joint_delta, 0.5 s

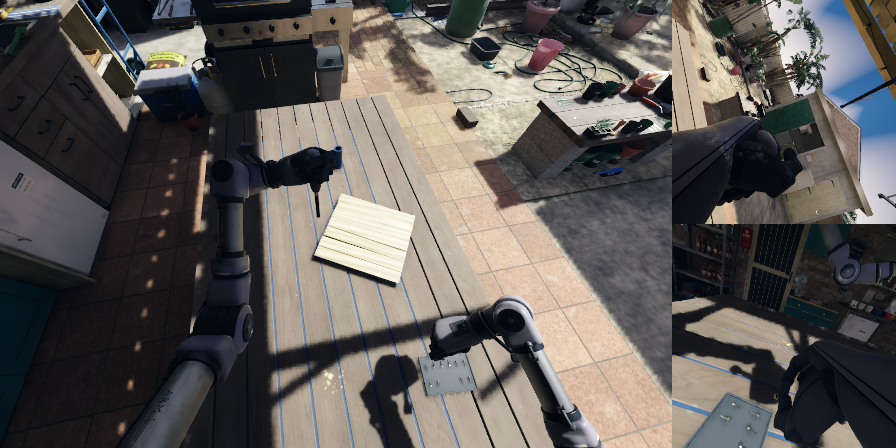R joints -14 37 117 84 -101 -64, 242 -280 851, -32 10 -94, -6 99 13, 0, tips 16 41 107, 21 52 109, 5 44 66, -12 41 59, -28 39 53. L joints 41 0 80 94 -82 48, 589 0 1207, -51 -81 28, -81 57 16, 0, tips 36 -60 104, 21 -35 71, 5 -34 70, -10 -31 65, -26 -32 58. Torso joints 573. Base. Head 0 60. Camera 226 0 1590, 50 0 -87, 0 -100 0

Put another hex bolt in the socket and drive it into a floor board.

R591420431519461704500t502503499i500496497m500500500r500500500l500500500 L558481448496483540500t499497498i501491484m501492487r499486491l498491490 B500500500
